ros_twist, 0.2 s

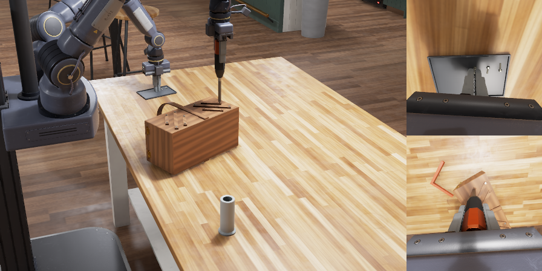R 574 -171 1080, 0 0 -100, 0 -100 0, 32. L 503 390 775, 0 0 -100, 100 7 0, 2. Base. Camera -83 -1859 1673, 30 85 -44, 94 -34 -1

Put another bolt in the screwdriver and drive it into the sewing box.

right_twist: {linear: {x: 0.000, y: 0.000, z: 0.000}, angular: {x: 0.00, y: 0.00, z: 0.00}}
right_gripper: {position: 0.001}
left_twist: {linear: {x: 0.000, y: 0.000, z: 0.000}, angular: {x: 0.00, y: 0.00, z: 0.00}}
left_gripper: {position: 0.000}
cmd_vel: {linear: {x: 0.000, y: 0.000}, angular: {z: 0.00}}
